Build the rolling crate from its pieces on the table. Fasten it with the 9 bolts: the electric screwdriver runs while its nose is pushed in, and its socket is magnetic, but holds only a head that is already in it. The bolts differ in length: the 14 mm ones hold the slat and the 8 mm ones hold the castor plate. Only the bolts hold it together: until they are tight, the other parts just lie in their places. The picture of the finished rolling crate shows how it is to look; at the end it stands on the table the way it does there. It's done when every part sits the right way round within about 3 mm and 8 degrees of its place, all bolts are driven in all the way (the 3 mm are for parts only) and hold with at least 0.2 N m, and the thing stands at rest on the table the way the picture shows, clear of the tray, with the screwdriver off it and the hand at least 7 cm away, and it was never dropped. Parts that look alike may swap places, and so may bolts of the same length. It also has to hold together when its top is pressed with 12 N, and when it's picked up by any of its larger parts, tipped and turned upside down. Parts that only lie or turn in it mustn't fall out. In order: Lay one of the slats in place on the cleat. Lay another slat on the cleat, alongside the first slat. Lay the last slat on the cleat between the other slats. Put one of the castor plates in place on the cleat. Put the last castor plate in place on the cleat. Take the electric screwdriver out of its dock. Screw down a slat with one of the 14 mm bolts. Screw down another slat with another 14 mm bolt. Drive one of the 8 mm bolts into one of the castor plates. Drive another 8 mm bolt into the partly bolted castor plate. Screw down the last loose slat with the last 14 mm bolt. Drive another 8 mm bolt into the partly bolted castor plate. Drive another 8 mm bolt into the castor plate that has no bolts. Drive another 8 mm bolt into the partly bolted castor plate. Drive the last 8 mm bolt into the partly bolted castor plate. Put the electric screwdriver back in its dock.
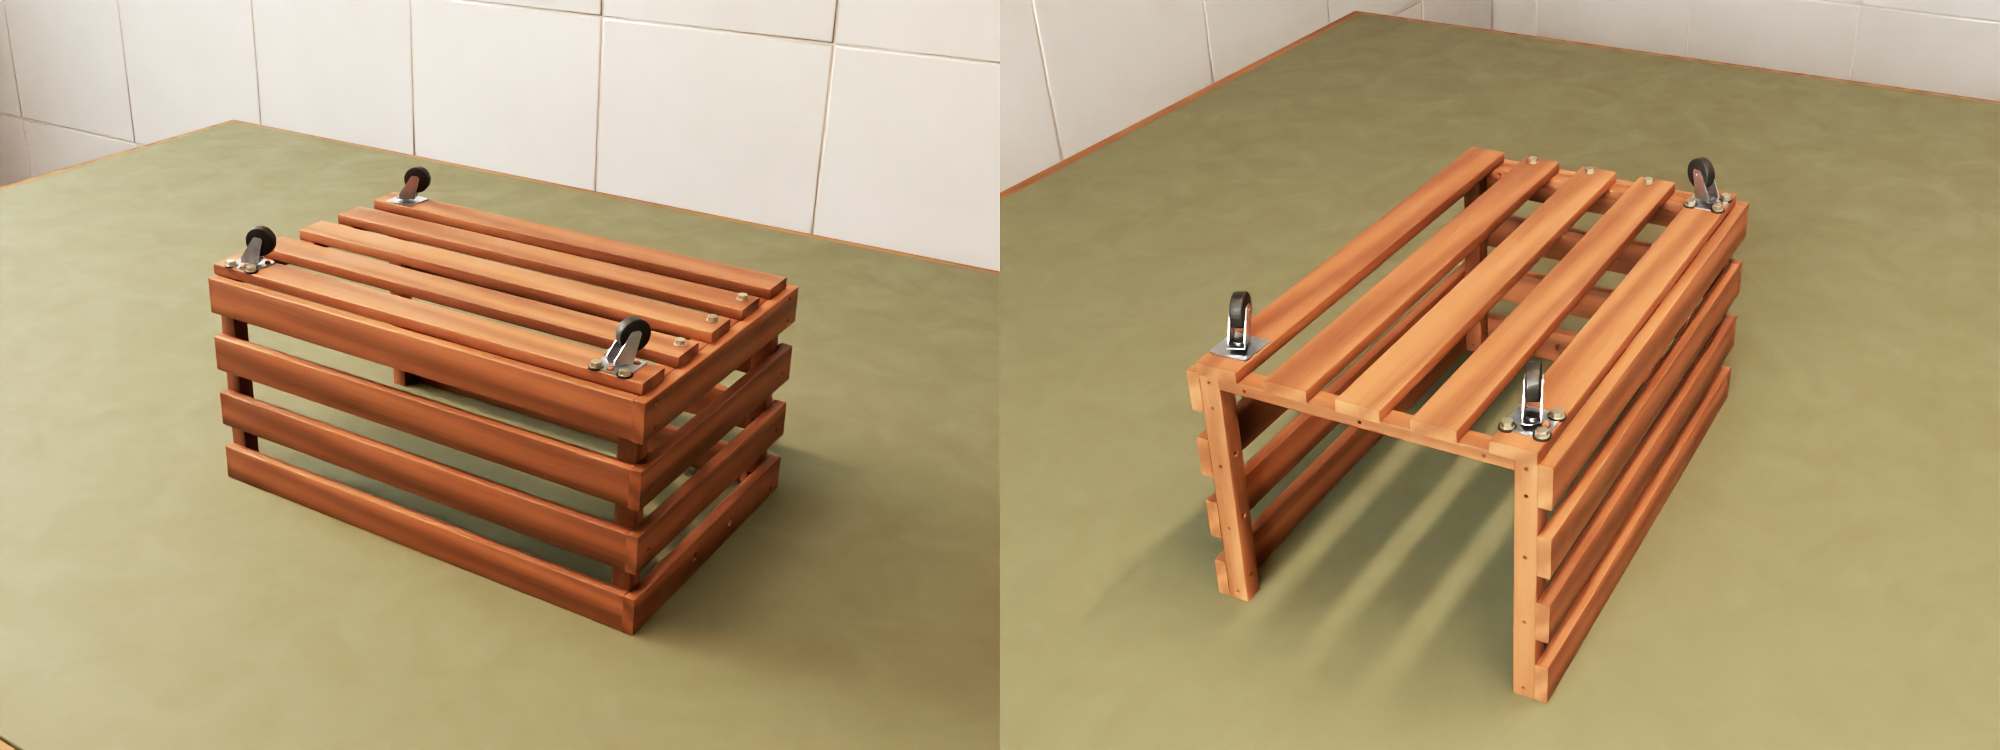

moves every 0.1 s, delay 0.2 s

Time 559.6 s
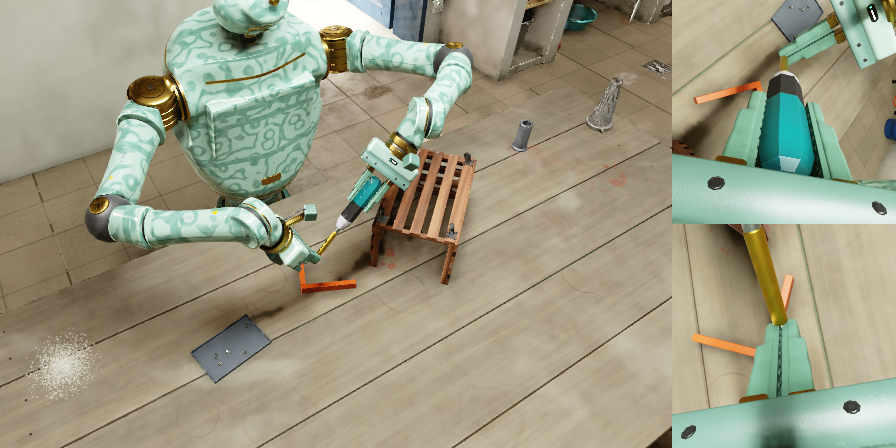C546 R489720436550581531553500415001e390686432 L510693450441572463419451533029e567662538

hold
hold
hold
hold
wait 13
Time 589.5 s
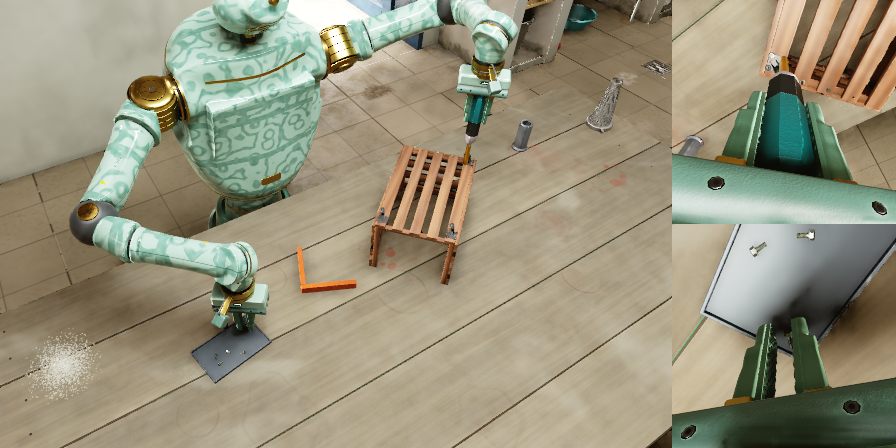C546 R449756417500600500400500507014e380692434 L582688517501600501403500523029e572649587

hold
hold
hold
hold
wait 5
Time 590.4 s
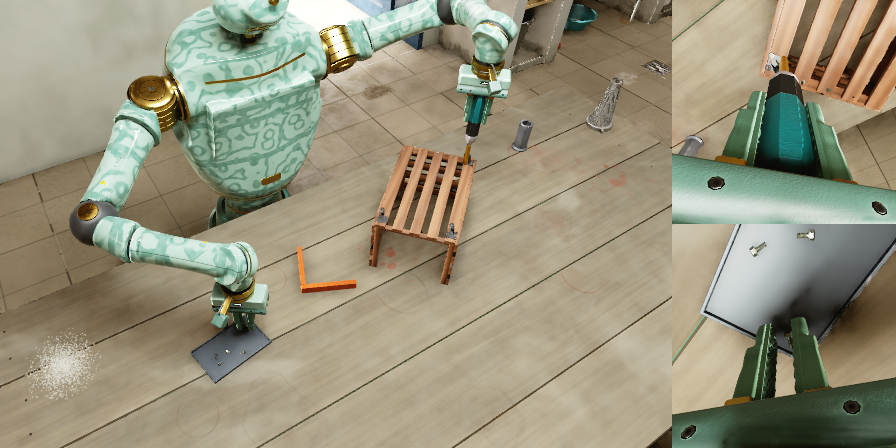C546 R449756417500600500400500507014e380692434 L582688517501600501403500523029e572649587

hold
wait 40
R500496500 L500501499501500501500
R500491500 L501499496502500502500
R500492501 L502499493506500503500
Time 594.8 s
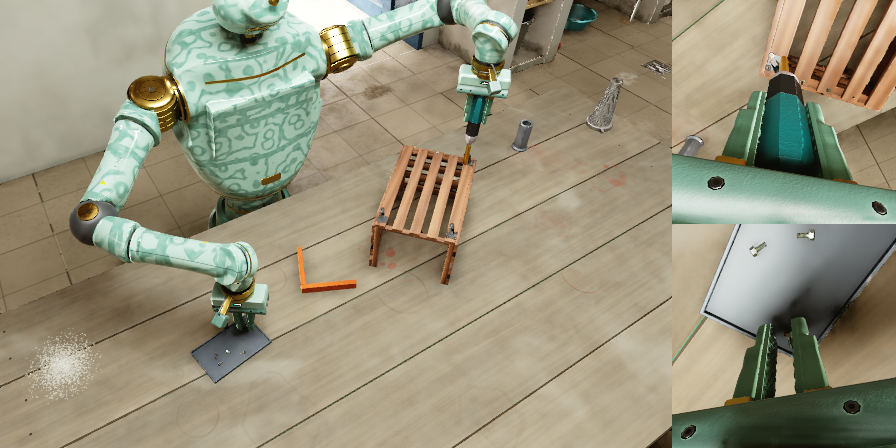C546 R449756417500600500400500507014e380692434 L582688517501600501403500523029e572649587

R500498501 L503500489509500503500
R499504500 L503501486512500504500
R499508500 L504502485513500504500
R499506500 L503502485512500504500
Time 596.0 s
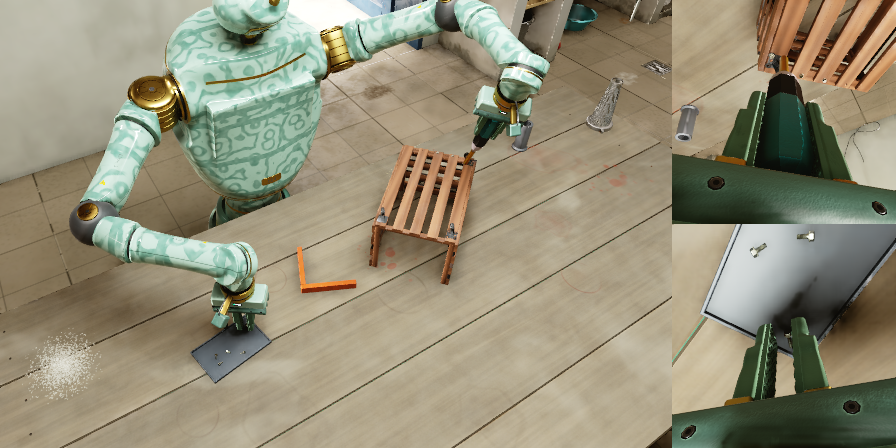C546 R449755417500600500400500507014e380692434 L585689506490593535404482520029e566638555

L498487498
L492481493498500502500
L483476484495499504500
L472477477491498507500
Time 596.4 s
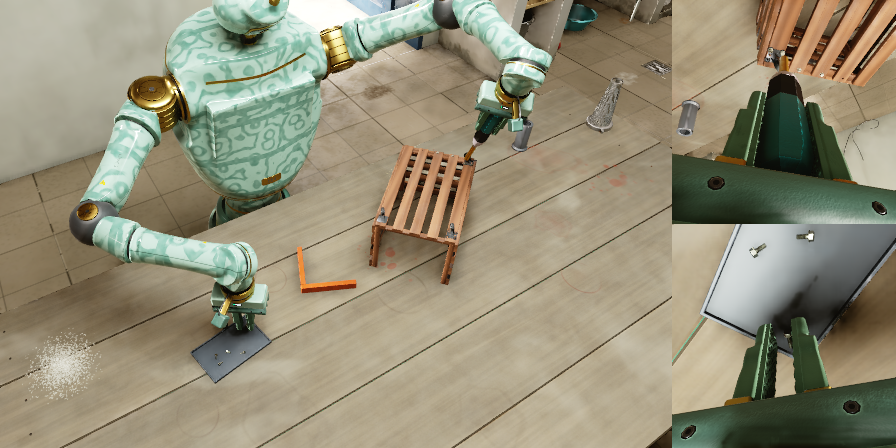C546 R449755417500600500400500507014e380692434 L585684505489593535404482519029e565636553

L462481472489498509500
L456485471487498510500
L454487470487497510500e507514499
L454489470487497510500
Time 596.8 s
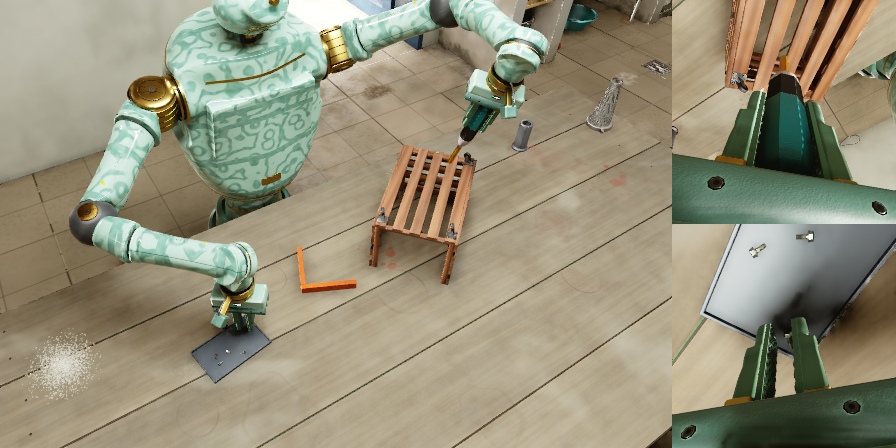C546 R449755417500600500400500507014e380692434 L572676494479595522405474520029e563634551

L454492470486497511500
L454495469486497511500
L454498469486497510500
L455503468485497510500
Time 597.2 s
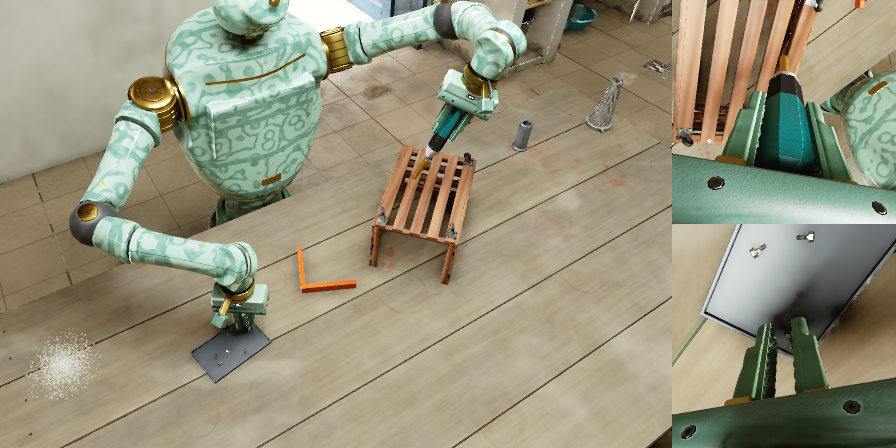C546 R449756416500600500400500507014e380692434 L553673481465594503409465522029e565640550

L456508467485497510500
R500500501 L457511468486497510500
L459513470486497510500
L464512474488498508500
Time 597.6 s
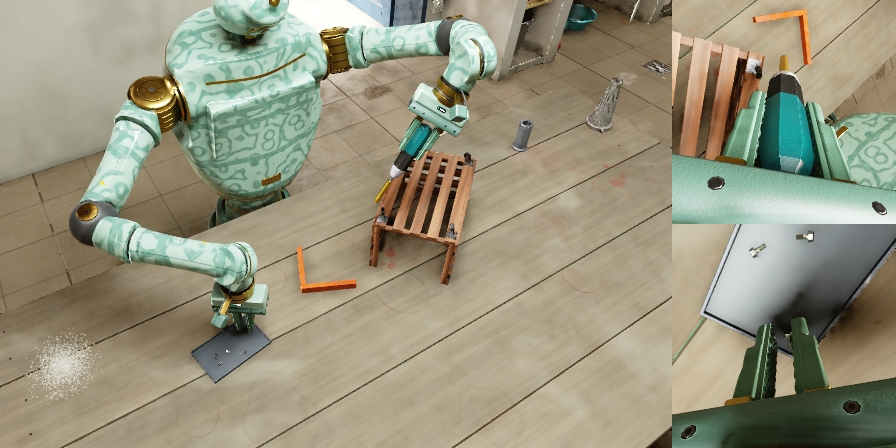C546 R449755417500600500400500507014e380692434 L534675467453587483413458527029e568649546

L470511479490498507500e501518493
L479507485492498505500
L487504491495499503500
L493501496497500502500
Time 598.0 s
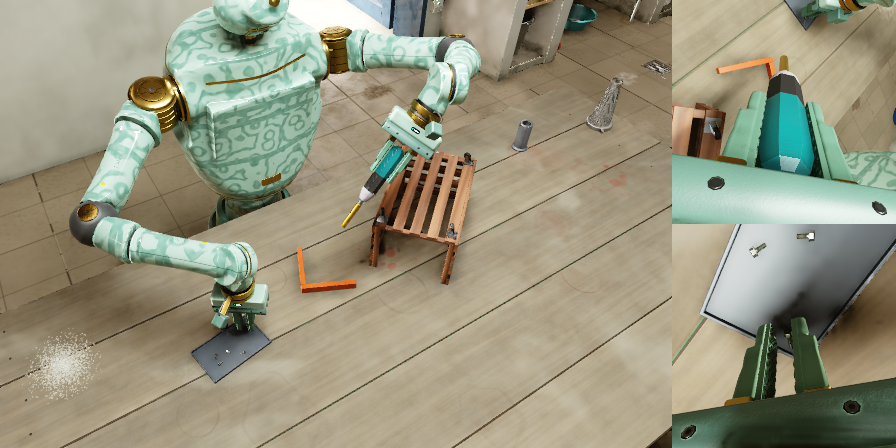C546 R449756417500600500400500507014e380692434 L520681456445577468417454531029e569659541

hold
hold
hold
hold
hold
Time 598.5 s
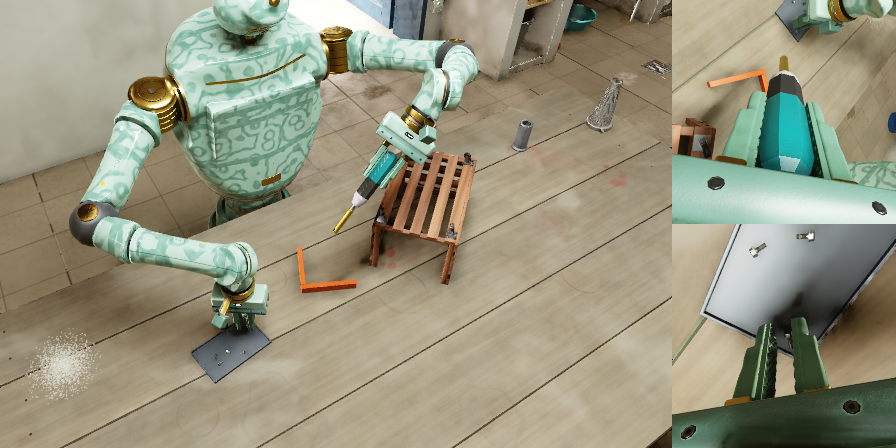C546 R449756417500600500400500507014e380692434 L518681455443575465418453532029e569661540

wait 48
R499501501499500500503
R499504501499501500500
R498506502500502500497
R499506502
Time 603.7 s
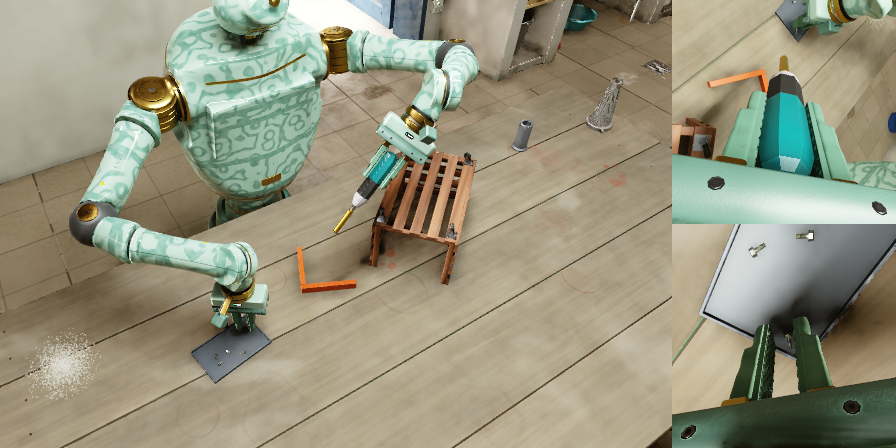C546 R449756417500600499400500507017e380692434 L518681455444575465418453532029e569661540

R499504502500501500500
R500502501
hold
hold
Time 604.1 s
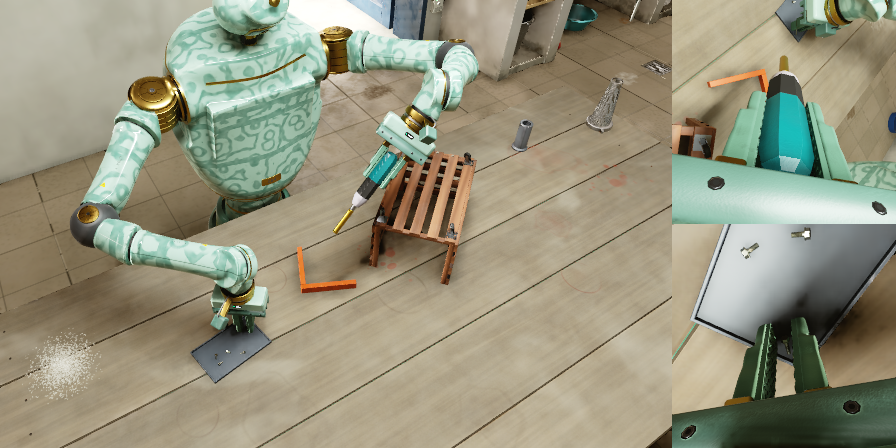C546 R449758417500600499400500509013e380693435 L518681455444575465418453532029e569661540

R499500501500500500497
hold
R499500500500500500497
L499498501
hold
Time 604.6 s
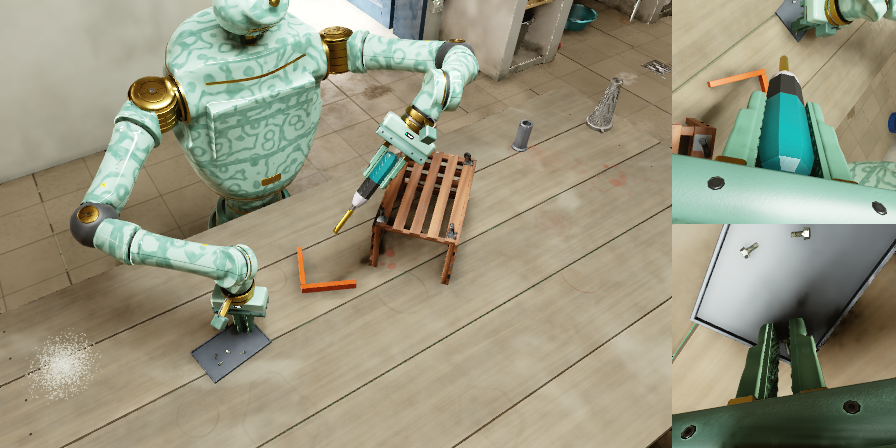C546 R449758417500600499400500509011e380693435 L518682455444575465418453532029e569661540

hold
hold
hold
hold
R500500501
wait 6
R500499500
R498496498
R497493495
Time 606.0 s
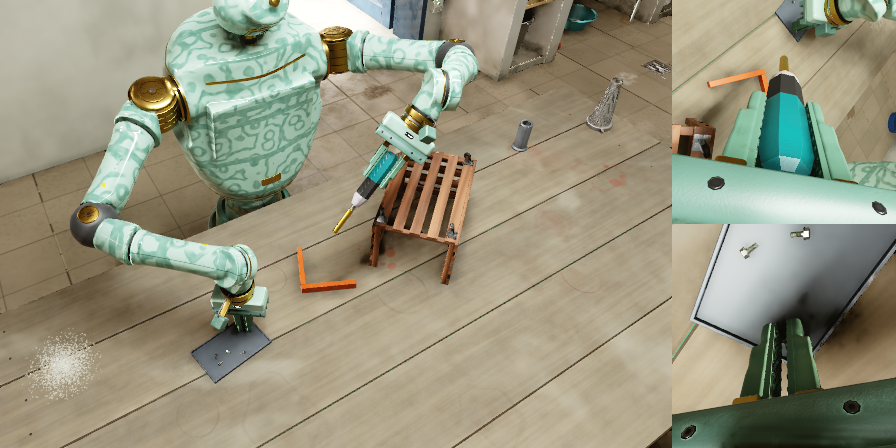C546 R449758417500600500400500509007e380693435 L517681455444575465418453532029e569661540

R495494490
R494499487
R495504490
R498506496
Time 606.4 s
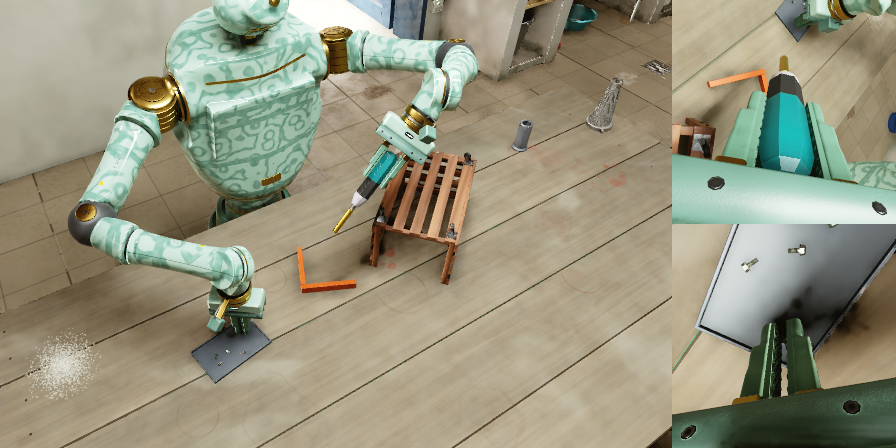C546 R447757414500600500400500509007e379692434 L518681455444575465418453532029e569661540

hold
R500500501500500500504
R500500501
hold
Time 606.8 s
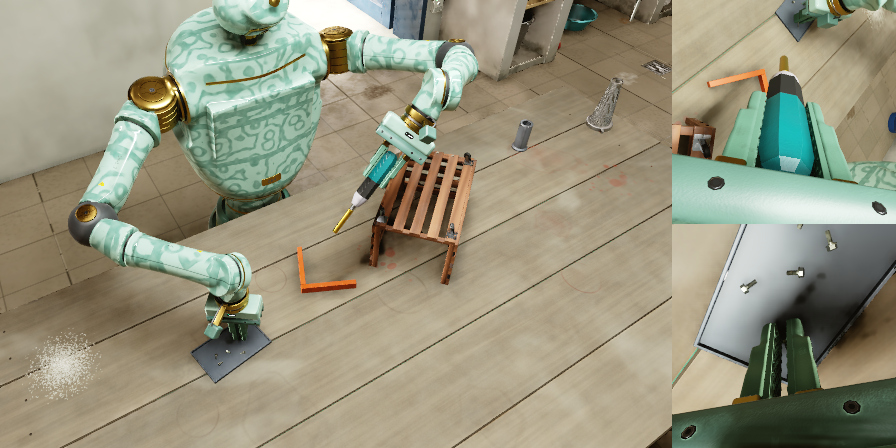C546 R446758412500600500400500510009e379693435 L518681455444575465418453532029e569661540

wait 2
R500496501
R500493503500500500504
R500492507500499500500
R501493512500498500497
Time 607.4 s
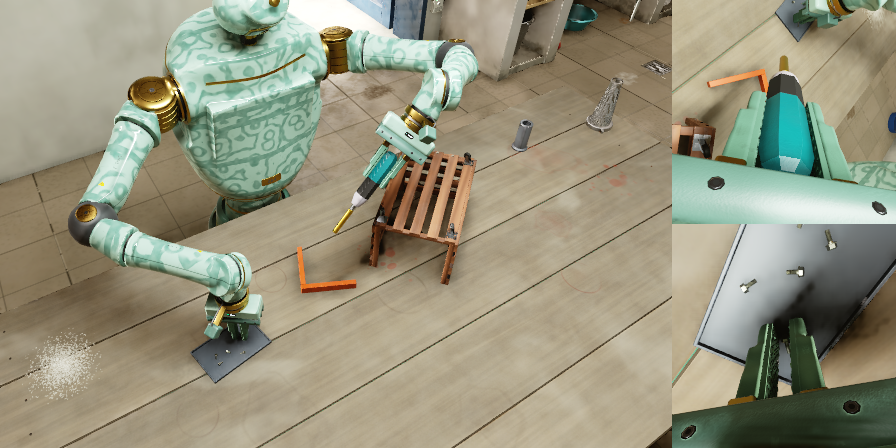C546 R446758412500600500400500509011e379693435 L518681455444575465418453532029e569661540

R501496511
R500498508
hold
hold
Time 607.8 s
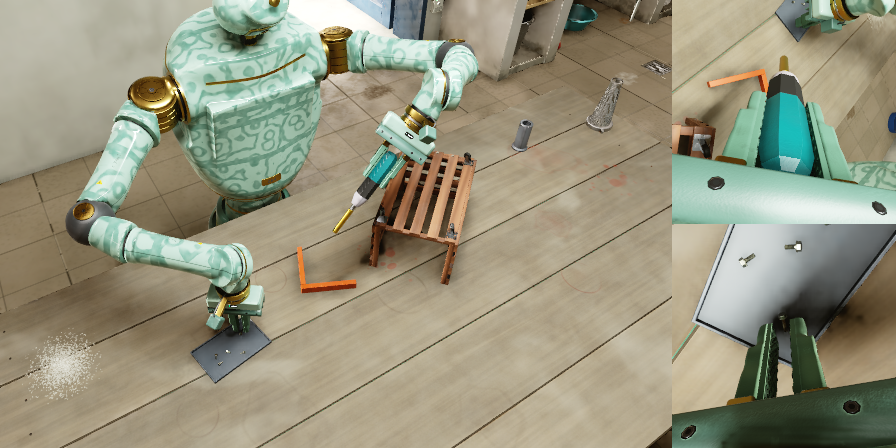C546 R447756416500600500400500507012e378692435 L518681455444575465418453532029e569661540

hold
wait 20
R499500501499500500503
R499502500
R500505500500502500496
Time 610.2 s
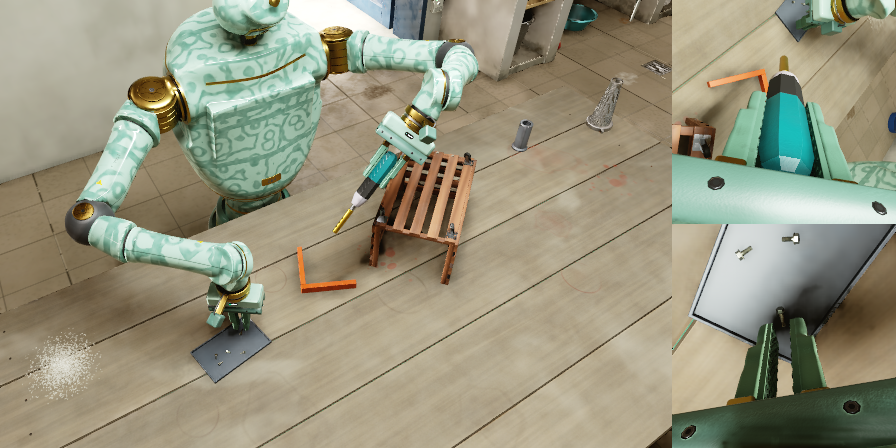C546 R447756417500600500400500508012e378692435 L518681455444575465418453532029e569661540

R500506500
R500506500500502500500
R500504500
hold
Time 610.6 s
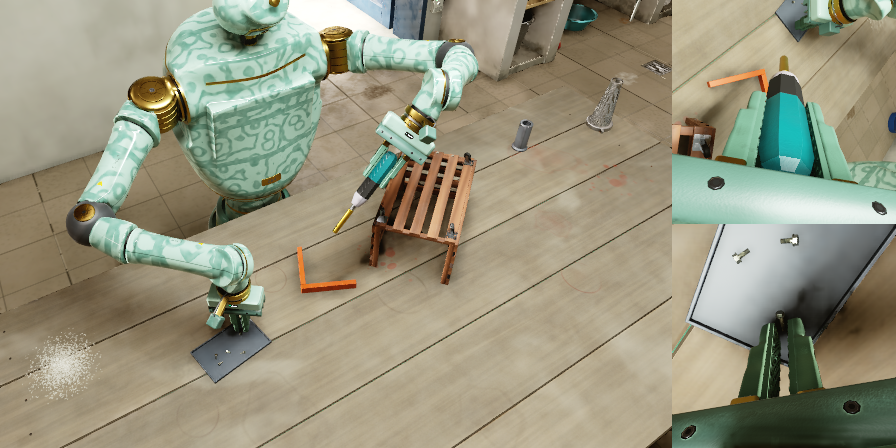C546 R447757417500600500400500509008e378693435 L518681455444575465418453532029e569661540

hold
hold
hold
hold
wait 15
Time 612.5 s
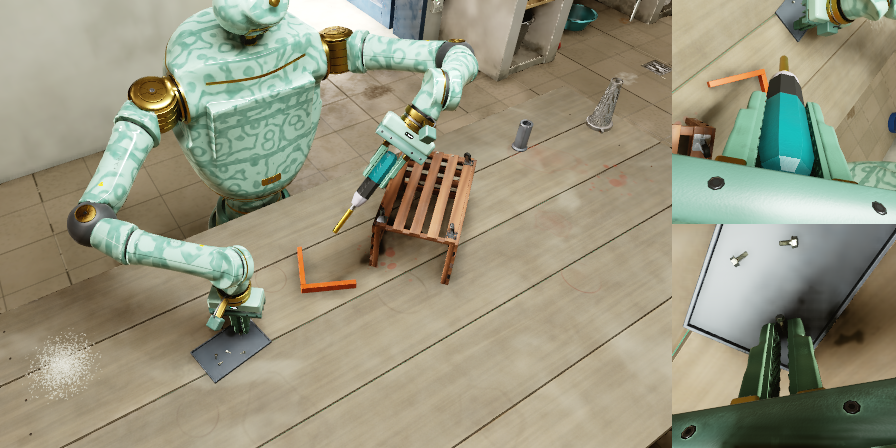C546 R447758417499600499401499510008e378693435 L517681455444575465418453532029e569661540

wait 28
R500500501500500499492
hold
R499500500500500500500
hold
hold
hold
hold
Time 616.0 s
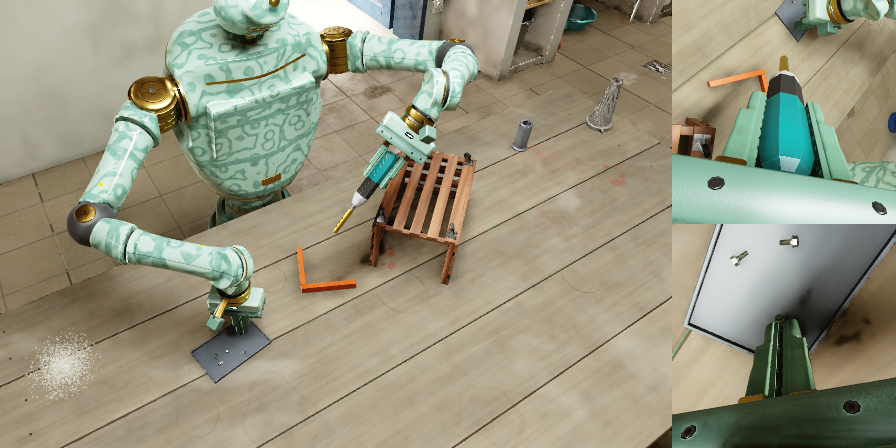C546 R447758417500600500401500510002e378693435 L518681455444575465418453532029e569661540

hold
R500498501
R500492501
R502483502500495499500
R508474506502485496500
R515471509503475492500
R522475511504467489500
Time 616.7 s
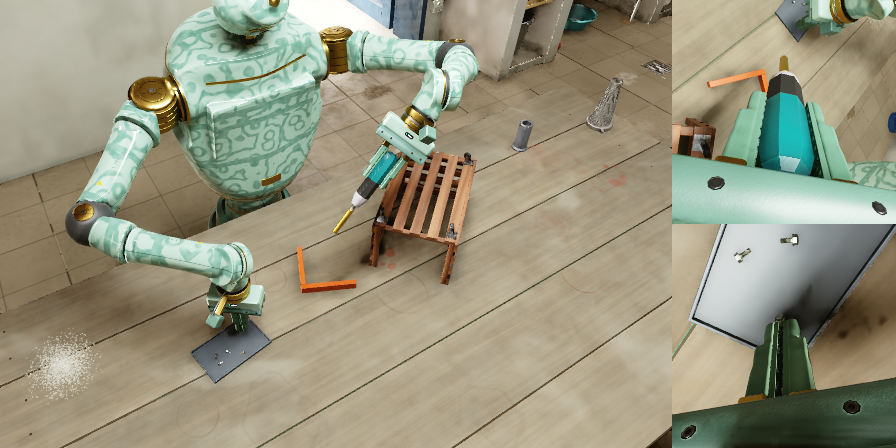C546 R447755417500600500400500508002e378692435 L518681455443575465418453532029e569661540

R526479512503462487500
R527480513502460486500
R527480513500460484500
R527480514498460483500
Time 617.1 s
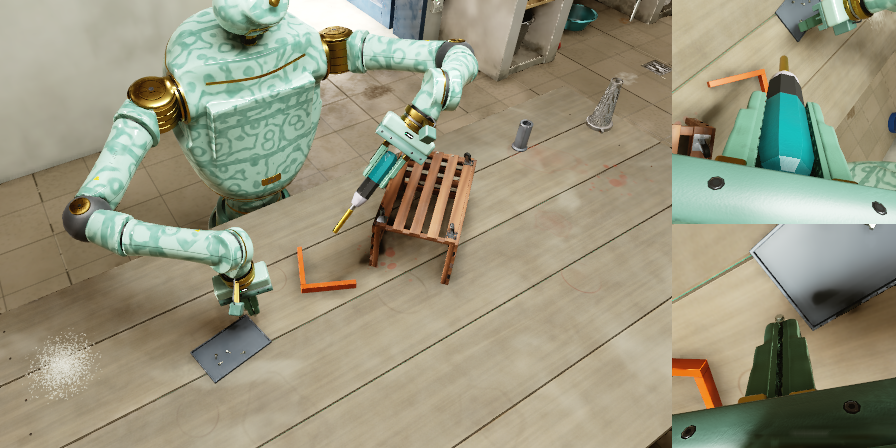C546 R456745421513599507408515464002e379688434 L517681455444575465418453532029e569661540

R526479515496461482500
R526479515495462481500
R526479513494462480500
R526479512492463479500
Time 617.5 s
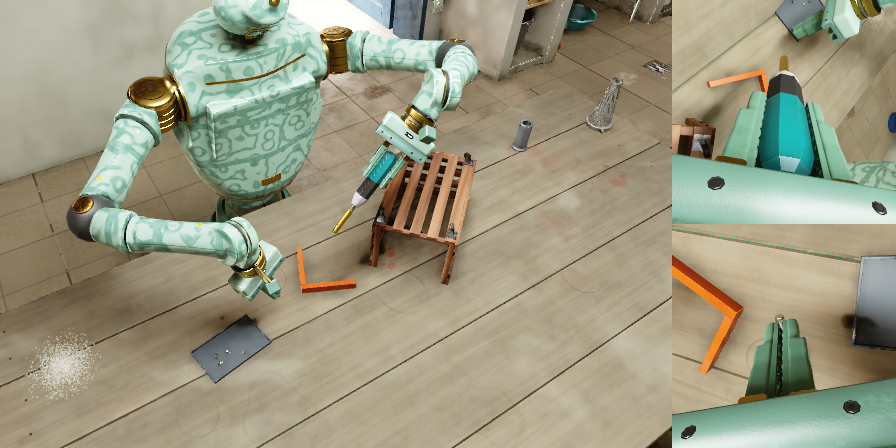C546 R467737426529594517449530420002e381687433 L518681455444575465418453532029e569661540

R525479512490465478500
R524479513489467478500
R522480513489469479500
R519483510490474482500
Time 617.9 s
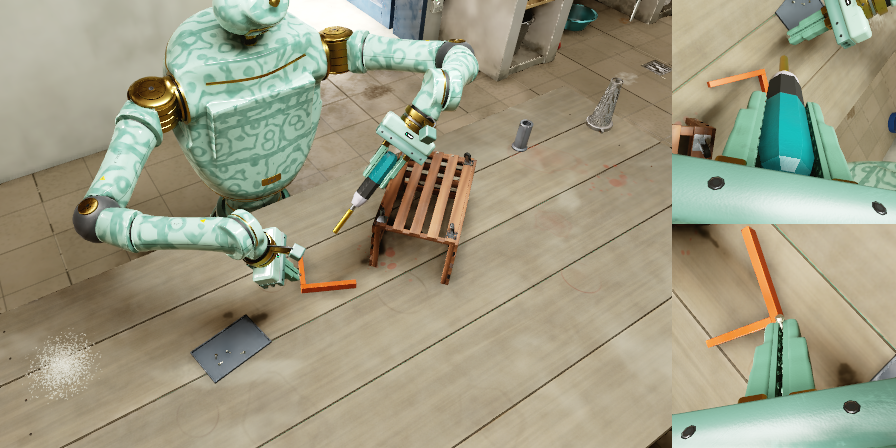C546 R479728431544586527507526404002e384687432 L518681455444575465418453532029e569661540

R515487507492481485500 L499501500
R510491505495488490500 L495506497
R506495504497493494500 L491511495
L487517492
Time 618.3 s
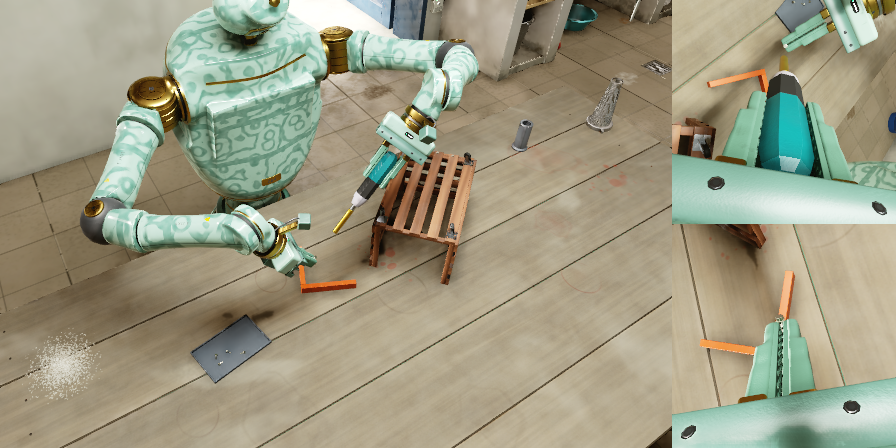C546 R487721436554577533547505412002e387689432 L518682455444575465418453532029e569661540

L486518491
L488514494
L492506498
L496502500
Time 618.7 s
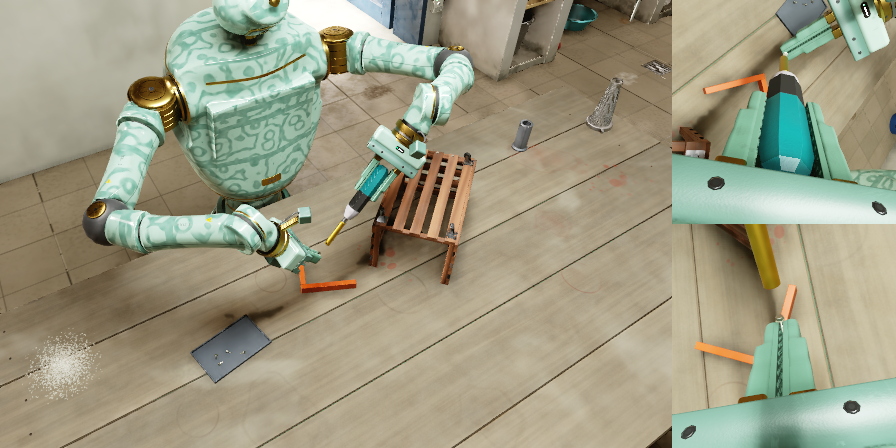C546 R489720436556575535553500415002e388689432 L513689451444575465418453532029e567664537

R499498500
hold
L500498501
hold
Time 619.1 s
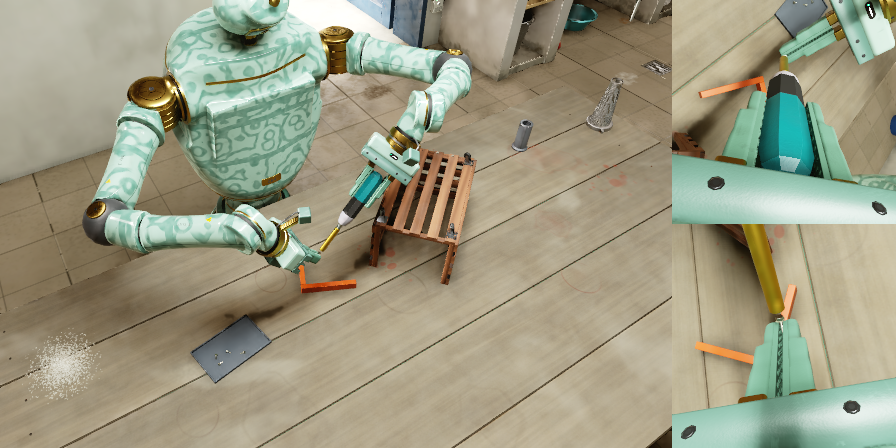C546 R489720436556575535553500415002e388689432 L511691450444575465418453532029e567665536

hold
hold
hold
hold
hold
hold
hold
hold
hold
hold
hold
R500499501
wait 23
L501501501498499503500
L502504501496499506500
L502504501496500506500
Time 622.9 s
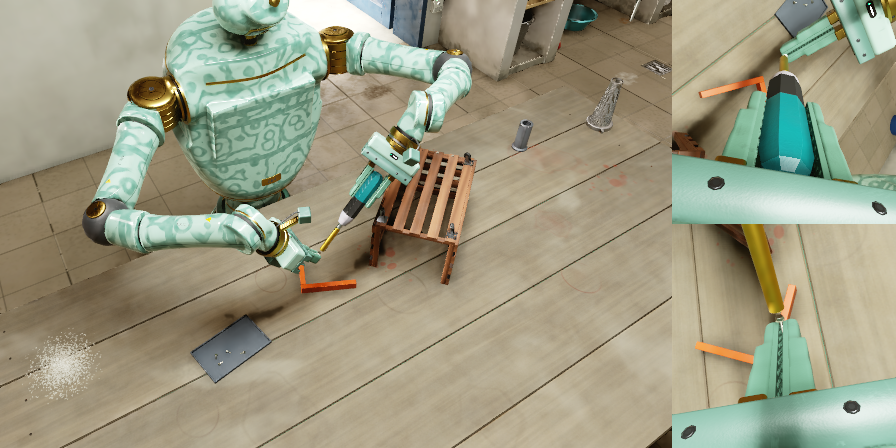C546 R489719436556575535553500415002e388689432 L511691450444575465418453532029e567665536

L501502501
L499500501
L498499500
hold
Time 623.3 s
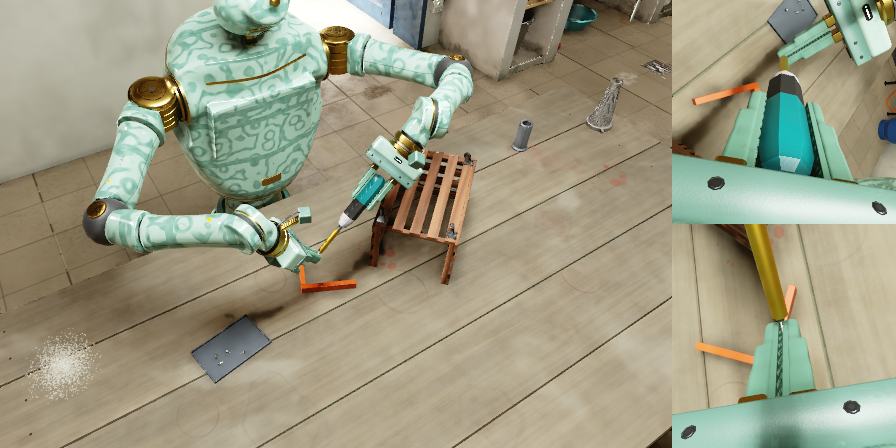C546 R489719436556575535553500415002e388689432 L511693450439569462421449534029e569670538

L498499500
hold
hold
hold
